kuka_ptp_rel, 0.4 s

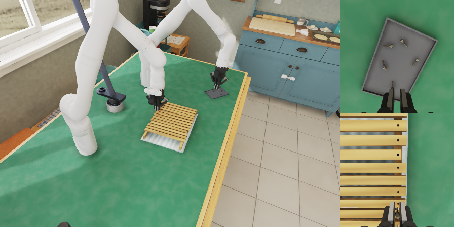R joints 77 33 26 110 -20 42 -124, 280 26 97, 0 0 -100, -100 -8 0, 6. L joints -8 41 16 96 -25 49 -36, 534 437 77, 2 -14 -99, 96 -29 6, 8. Camera 678 -801 889, -26 69 -67, 92 40 5

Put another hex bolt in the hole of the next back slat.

R: GRIP(3.6)
L: PTP_REL {A1 4.15, A2 3.58, A3 8.98, A4 -4.68, A5 -4.81, A6 2.98, A7 -21.01}
L: GRIP(9.0)
